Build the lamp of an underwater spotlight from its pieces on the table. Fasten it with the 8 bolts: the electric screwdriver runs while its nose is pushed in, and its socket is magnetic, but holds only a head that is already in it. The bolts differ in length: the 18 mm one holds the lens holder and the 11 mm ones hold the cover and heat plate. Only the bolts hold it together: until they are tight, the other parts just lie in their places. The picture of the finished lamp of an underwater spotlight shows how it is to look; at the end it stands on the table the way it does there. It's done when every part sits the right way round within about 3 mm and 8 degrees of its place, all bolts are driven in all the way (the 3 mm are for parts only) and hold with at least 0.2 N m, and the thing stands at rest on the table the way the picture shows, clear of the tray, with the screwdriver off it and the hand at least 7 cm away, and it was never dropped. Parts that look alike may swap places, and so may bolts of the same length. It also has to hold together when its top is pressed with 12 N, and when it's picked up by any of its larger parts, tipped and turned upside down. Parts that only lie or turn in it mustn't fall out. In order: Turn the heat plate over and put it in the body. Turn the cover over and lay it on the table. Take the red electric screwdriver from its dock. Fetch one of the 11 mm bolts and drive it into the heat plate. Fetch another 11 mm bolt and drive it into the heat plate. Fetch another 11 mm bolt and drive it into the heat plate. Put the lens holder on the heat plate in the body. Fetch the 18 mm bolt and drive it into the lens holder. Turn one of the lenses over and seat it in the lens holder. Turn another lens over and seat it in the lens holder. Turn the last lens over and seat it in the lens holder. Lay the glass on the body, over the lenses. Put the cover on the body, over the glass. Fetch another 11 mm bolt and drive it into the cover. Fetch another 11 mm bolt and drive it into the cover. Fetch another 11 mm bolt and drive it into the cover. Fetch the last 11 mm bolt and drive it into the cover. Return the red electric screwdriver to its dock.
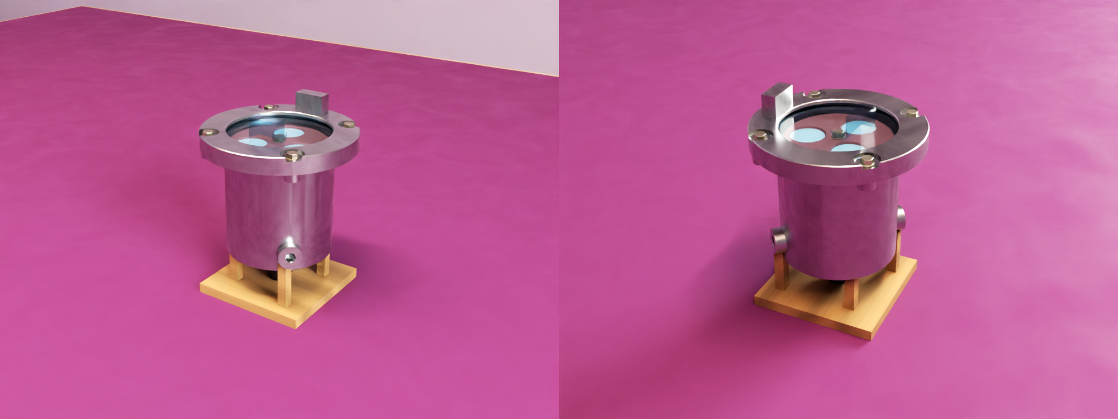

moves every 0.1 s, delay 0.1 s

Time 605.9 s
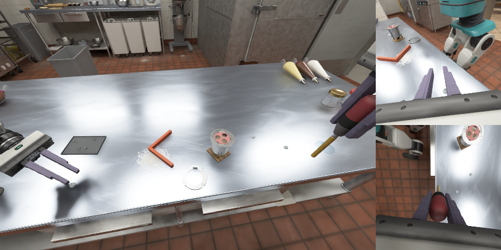C544 R590560311499600502499498600036e629521254 L406610306581548468464499407027e366557254 E500545

L489519497
L496515499500501501500
L499510500
hold
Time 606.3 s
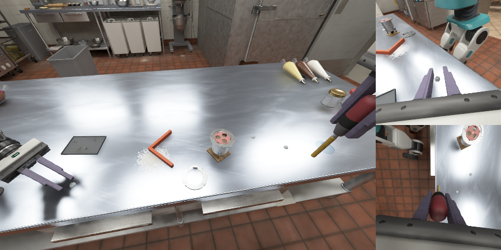C544 R590560311499600502499498600036e629521254 L400617304580549466462498407027e368560257 E500545

hold
hold
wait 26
L500501500
L502502503
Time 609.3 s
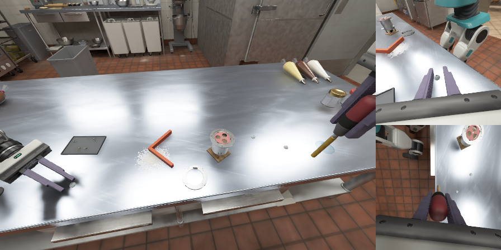C544 R590560311499600502499498600036e629521254 L400618304580550466462498407027e369560258 E500545

L504504505
L503505504500500499500
L501505502
L500505501
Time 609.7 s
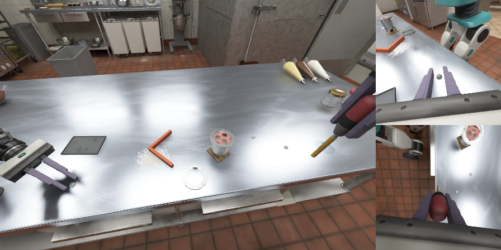C544 R590561311499600502499498600036e629521254 L401620305580549466462498408027e370562259 E500545

L499505500
L500503500
hold
L500501500500500501497
